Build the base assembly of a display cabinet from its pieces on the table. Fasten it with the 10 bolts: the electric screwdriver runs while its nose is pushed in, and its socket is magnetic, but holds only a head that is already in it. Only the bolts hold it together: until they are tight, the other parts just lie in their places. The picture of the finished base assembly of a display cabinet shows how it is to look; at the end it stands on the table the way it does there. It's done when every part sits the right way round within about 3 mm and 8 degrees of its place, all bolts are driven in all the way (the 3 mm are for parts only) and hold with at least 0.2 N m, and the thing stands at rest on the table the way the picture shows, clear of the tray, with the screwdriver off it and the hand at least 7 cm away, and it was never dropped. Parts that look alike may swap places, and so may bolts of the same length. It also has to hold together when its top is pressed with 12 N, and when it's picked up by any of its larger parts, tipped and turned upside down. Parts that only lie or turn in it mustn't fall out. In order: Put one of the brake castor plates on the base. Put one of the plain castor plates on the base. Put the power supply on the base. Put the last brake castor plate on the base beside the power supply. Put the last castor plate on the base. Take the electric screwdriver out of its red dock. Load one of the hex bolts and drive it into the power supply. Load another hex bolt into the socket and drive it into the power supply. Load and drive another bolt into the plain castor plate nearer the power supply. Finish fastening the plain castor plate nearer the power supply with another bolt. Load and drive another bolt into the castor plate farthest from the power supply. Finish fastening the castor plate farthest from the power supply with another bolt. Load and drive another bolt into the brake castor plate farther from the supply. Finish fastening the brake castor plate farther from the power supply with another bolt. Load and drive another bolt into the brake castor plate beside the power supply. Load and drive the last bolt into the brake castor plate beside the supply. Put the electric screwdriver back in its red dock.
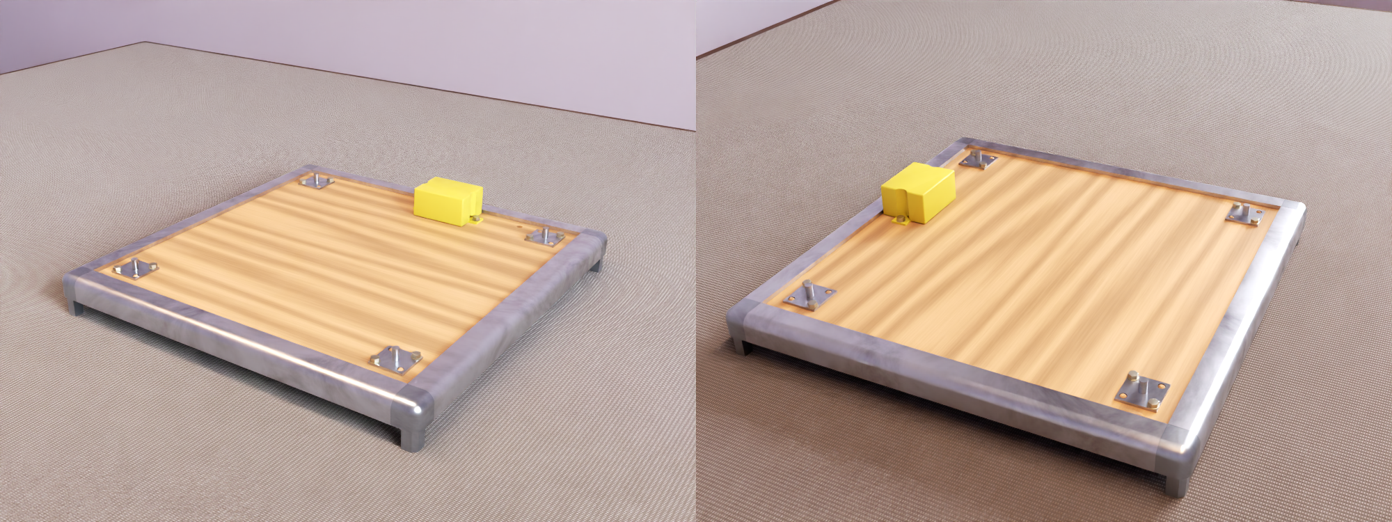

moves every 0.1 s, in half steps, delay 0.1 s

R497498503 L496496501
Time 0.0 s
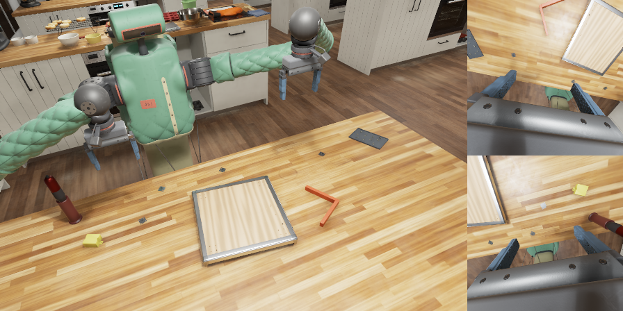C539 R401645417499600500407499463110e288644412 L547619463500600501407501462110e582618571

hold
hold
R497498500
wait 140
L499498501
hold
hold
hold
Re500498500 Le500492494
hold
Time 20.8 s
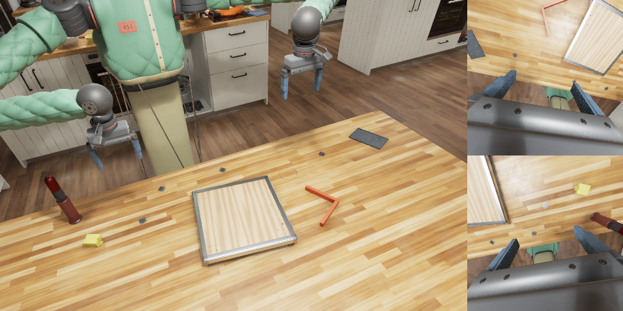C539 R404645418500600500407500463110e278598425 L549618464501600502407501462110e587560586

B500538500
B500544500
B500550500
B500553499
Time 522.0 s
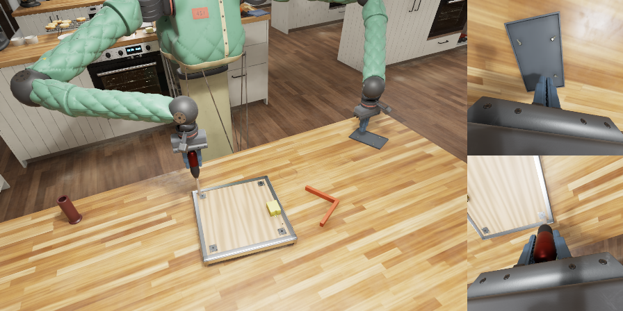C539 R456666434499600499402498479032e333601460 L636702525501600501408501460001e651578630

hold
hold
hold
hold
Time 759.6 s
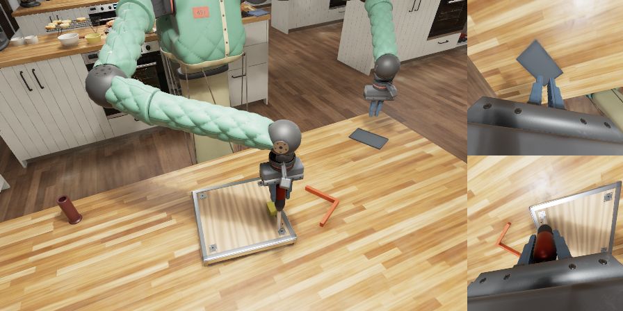C539 R525664391500600500402499480032e406586434 L639677516501600501401501513011e651573634

hold
hold
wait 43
R499488501
R499462501
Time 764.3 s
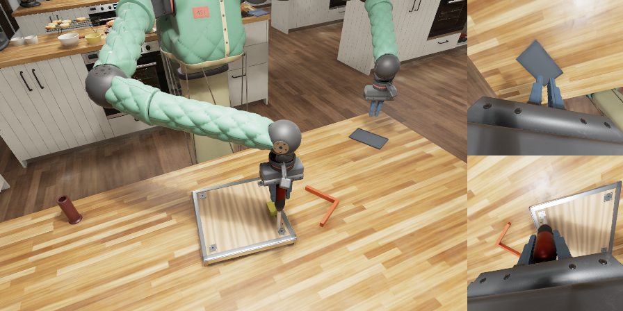C539 R525664391500600500402499480032e406586434 L639677516501600501401501513011e651573634

R499434501
R499410501
R497400503
R496390501500502500500
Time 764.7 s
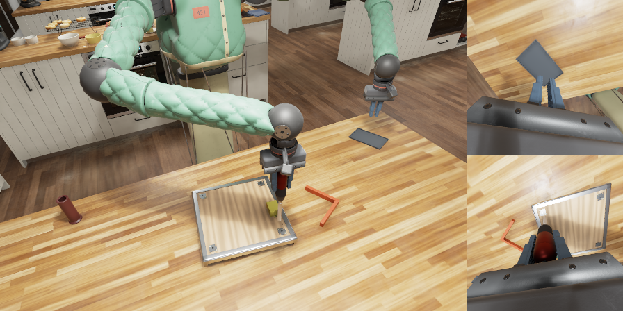C539 R525648392500600499402500480032e404578432 L639677516501600501401501513011e651573634

R484396501500506500500
R459412506500514500500
R429432513501522499500
R406456515501532499500 L496496501499500499500
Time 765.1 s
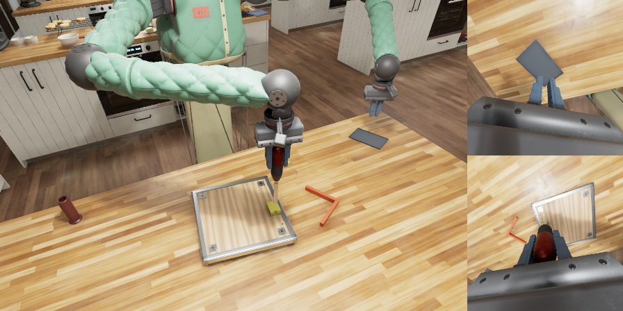C539 R518630393500600499401500489032e395570431 L639677516501600501401501513011e651573634

R396474513500540500500
R392488515501550501500
R391492513501558501500
R394494513500564500500
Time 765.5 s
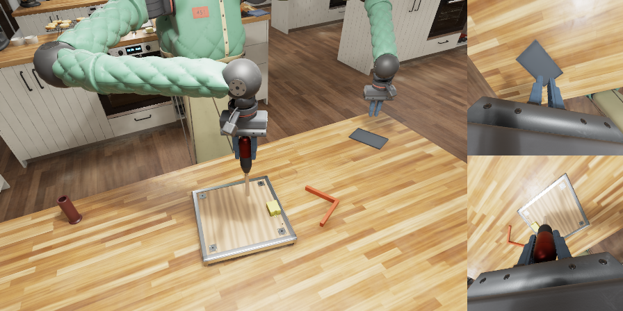C539 R496626395500600500403500524032e375569435 L639676516502600501401502513011e651573634

R389494515500570500500
R392492517500570500500
R392494517501570501500
R392494515501568499500e421496534
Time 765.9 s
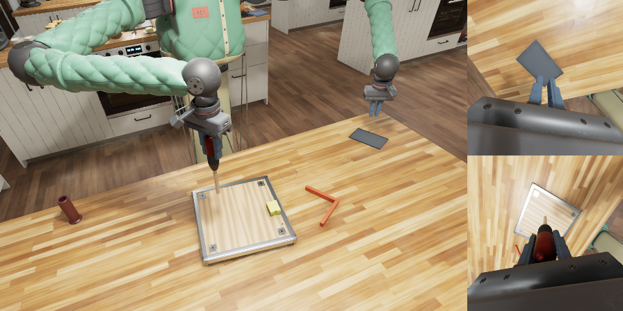C539 R476626398499600499423500564032e358569440 L639677516502600501401501513011e651573634

R391494513501568499500
R388492513500572500500
R389494512501572501500
R392492512500570500500
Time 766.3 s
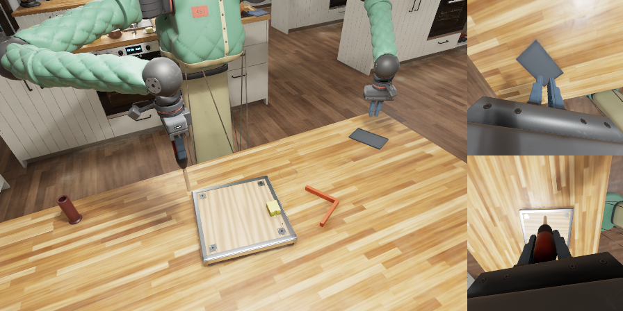C539 R451625401500600500470500595032e334568451 L639677516502600501401501513011e651573634

R394494516500570500500
R395494517500570500500
R394492516500570500500
R396490516500570500500
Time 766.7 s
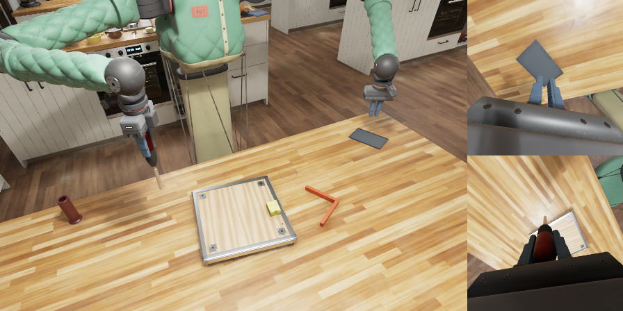C539 R429624404500600500521500598032e317567464 L639677516502600501401501513011e651573634

R396490516501570501500
R396490516501570501500
R394490513500570500500
R394490516500570500500
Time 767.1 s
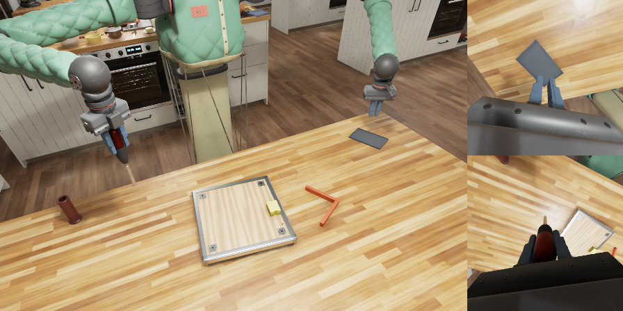C539 R407623407500600500567500574032e303564479 L639677516502600501401501513011e651573633

R395492517500570500500
R398494515500570500500
R398494512500570500500
R396492513501570501500
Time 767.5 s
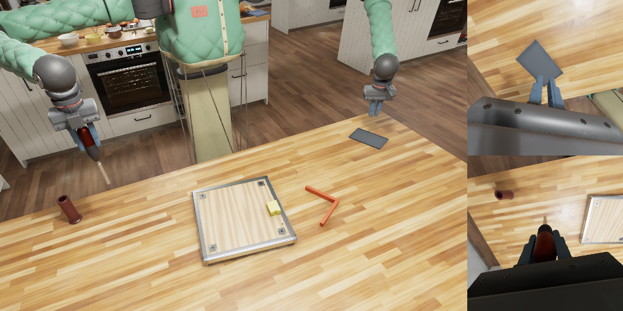C539 R385622410501600500595499532032e291560494 L639676516502600501401502513011e651573633

R396492513501570501500
R396490513500568500500
R394490516499568501500e469492563
R393492519499564501500 Le503504489
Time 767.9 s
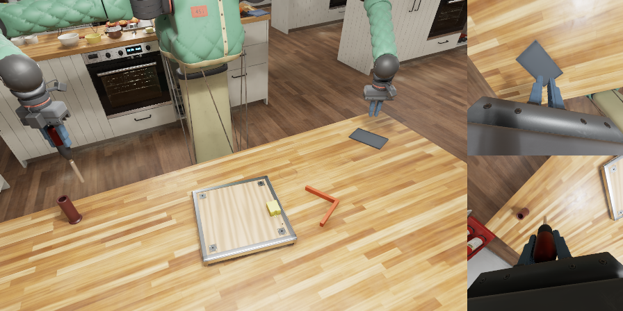C539 R363621412500600500598500481032e283556510 L639677516502600501401502513011e651574633

R398496518500556500500
R399508516500548500500
R413530514500538500500e486496538
R442558511501530501500
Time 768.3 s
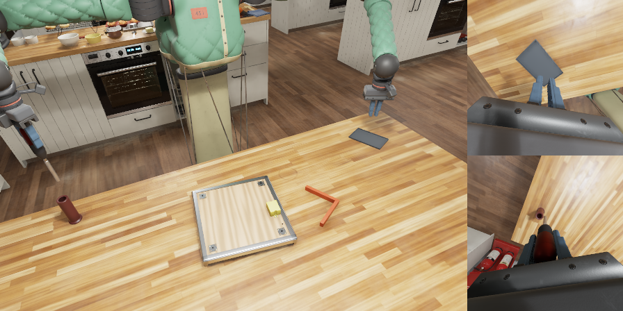C539 R342624415501600500585499447032e278554523 L639676516502600501401502513011e651573633

R472580508500522500500
R491598505499512501500
R500600503499506501500
R501600504
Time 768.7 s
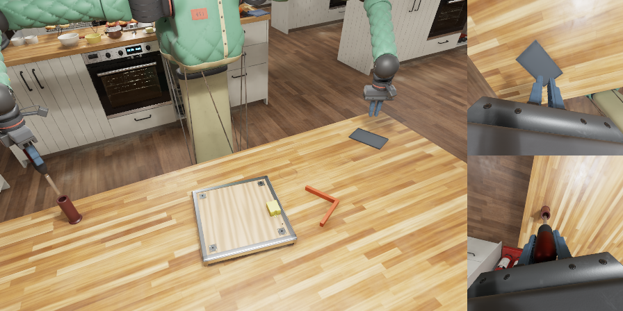C539 R338645416500600500579500438032e278555521 L639677516502600501401502513011e651574633

R501596507
R501582504
R501570501
R501546499
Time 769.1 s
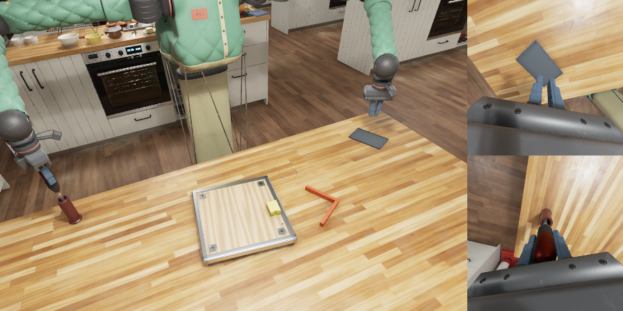C539 R338664416500600500578500438032e280558516 L639676516502600501401502513011e651574633

R500528503
R500512503
hold
hold
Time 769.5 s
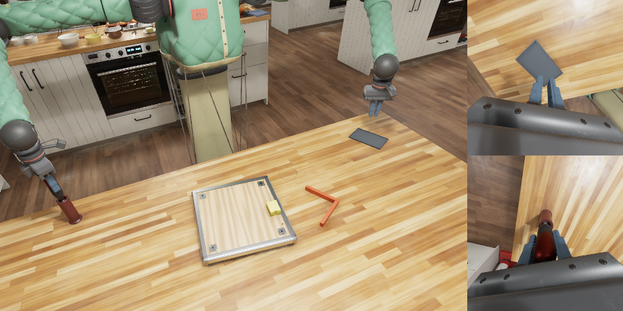C539 R338668416500600500578500438032e281559514 L639676516502600501401502513011e651574633

hold
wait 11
R503500503
R504504502
hold
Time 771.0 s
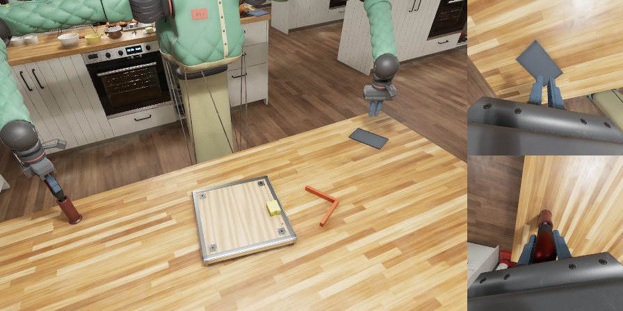C539 R339669416500600500578500438032e281559514 L639676516502600501401502513011e651574633

R501500501
R500498503
R500498503
R500498503
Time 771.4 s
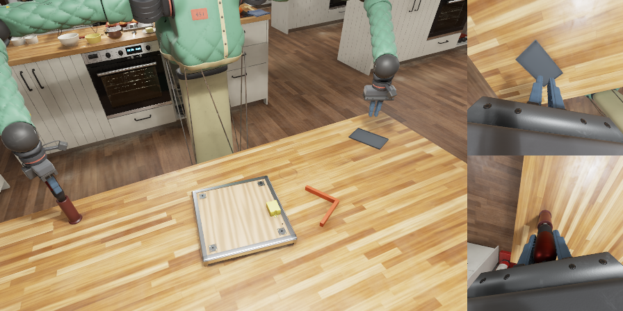C539 R339670416500600500578500438032e281559514 L639676516502600501401502513011e651574633

hold
R501498504
R501498501
R501498501
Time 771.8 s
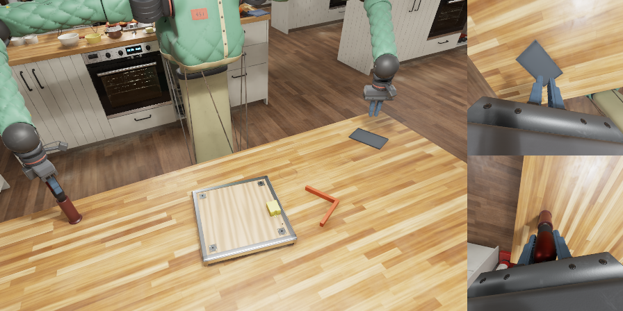C539 R339671416500600500578500438032e281559513 L639676516502600501401502513011e651574633

R501498501
R500498503
R500498503
hold
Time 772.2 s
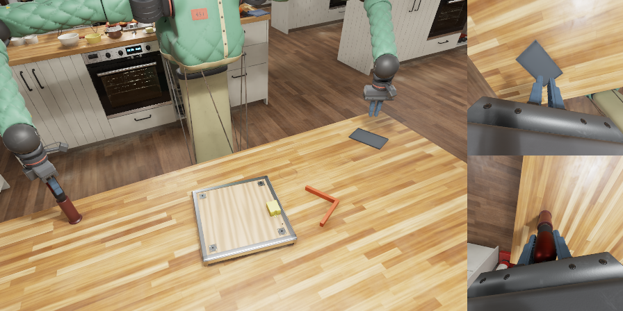C539 R339672416500600500578500438032e281560513 L639676516502600501401502513011e651574633

R501498504
hold
R501498504
hold
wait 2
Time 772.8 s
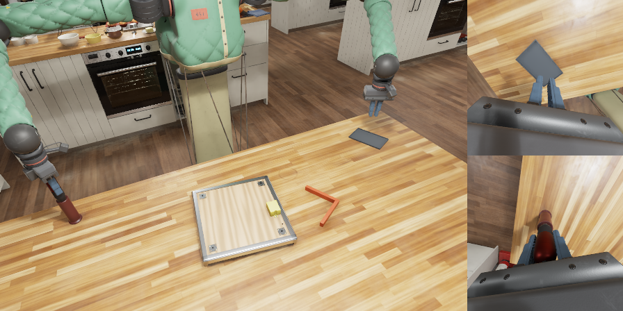C539 R339672415500600500578500438032e281560513 L639676516502600501401502513011e651574633

hold
Re507496485
Le502504490
Re506500486
R501498504 Le502514493
Re506498486
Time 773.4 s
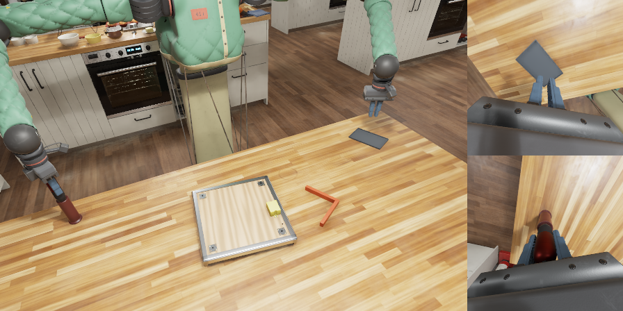C539 R339672415500600499578500438032e281559513 L639676516502600501401502513011e651573633

Le502514493
hold
hold
hold
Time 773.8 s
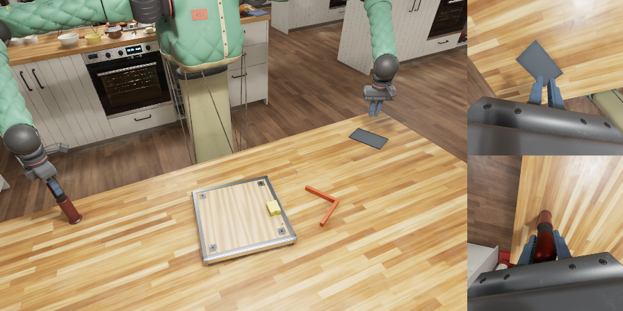C539 R339672415500600499578500438032e281560513 L639677516502600501401502513011e651574633

hold
R501496504501500499528
R501498504
hold
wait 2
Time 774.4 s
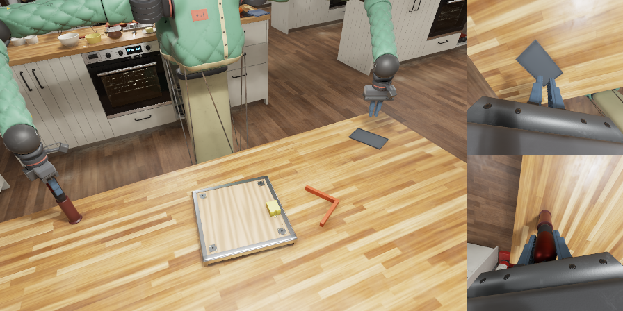C539 R339672415500600500578500438032e281560513 L639676516502600501401502513011e651574633

hold
hold
hold
hold
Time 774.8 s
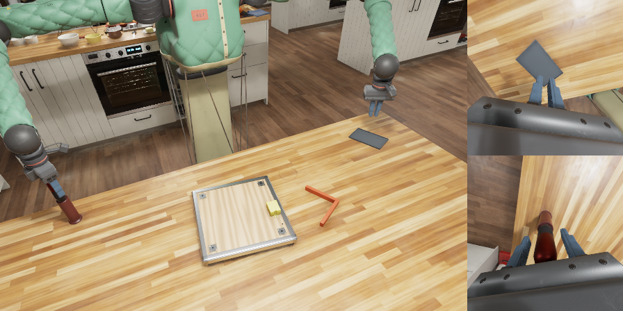C539 R339672416500600500578500438060e281560513 L639676516502600501401502513011e651574633

R501482501
R503458503
R503430503
R501408501
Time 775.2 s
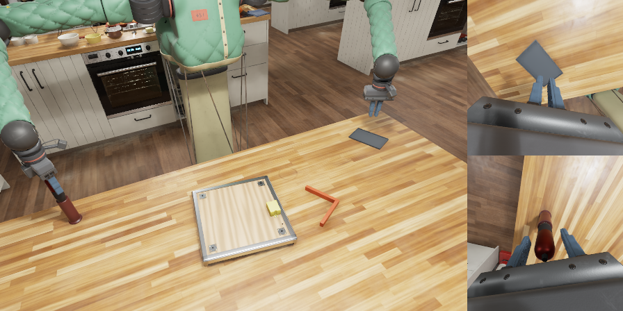C539 R339665416501600500578500438060e280558516 L639676516502600501401502513011e651574633

R500396500
R499396499
R500410500500498500500
R500432503
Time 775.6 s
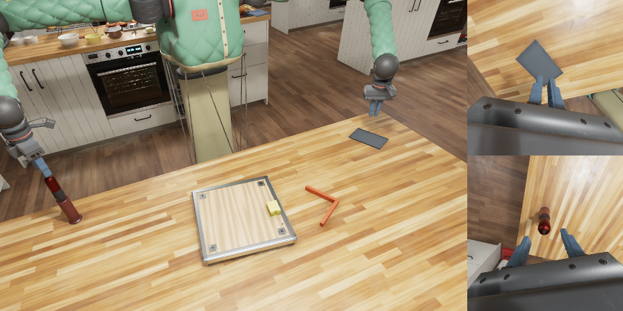C539 R339645415500600500579500438060e278555521 L639676516502600501401502513011e651574633

R500456503
R500478503
hold
hold
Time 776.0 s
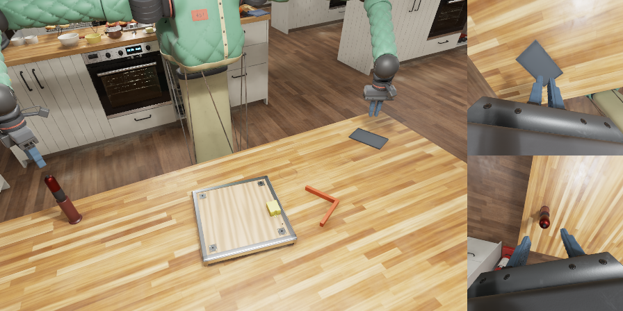C539 R339639415500600500579500439060e278554522 L639677516502600501401502513011e651574633

hold
hold
hold
hold
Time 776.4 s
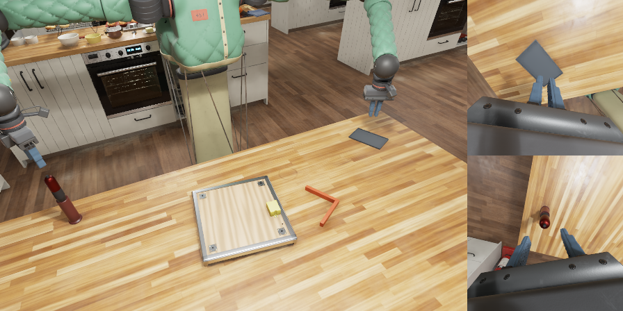C539 R339639415500600500579500439060e278554522 L639676516502600501401502513011e651574633

hold
hold
hold
hold
